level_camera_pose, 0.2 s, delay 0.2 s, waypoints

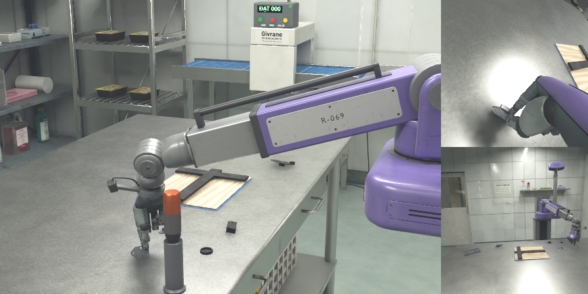R -179 620 1308, 8 96 -28, -25 29 92, 0, tips 16 44 122, 17 56 121, 6 36 77, -8 29 64, -17 31 56. Base. Camera 652, 0 28 96, 100 1 0
R455655577508596472475529592000t500500500i500500500m500500500r500500500l500500500 B500500500

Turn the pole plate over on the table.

R455655577507599489451513586000t501514494i501492497m501499495r500500498l501500501
